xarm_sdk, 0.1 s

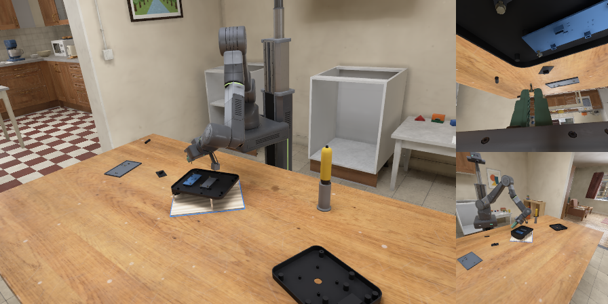R 488 244 119, 14 -78 -62, 99 15 2, 6. Base. Camera 930 1305 630, -46 -79 -40, -85 53 -8
arm.set_servo_cartesian([487.7, 244.3, 118.9, 177.7, 51.9, 97.0])
arm.set_gripper_position(48)
base.move(0.0, 0.0, 0.0)

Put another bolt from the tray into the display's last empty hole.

arm.set_servo_cartesian([470.1, 284.6, 121.0, 179.0, 57.5, 104.6])
arm.set_gripper_position(29)
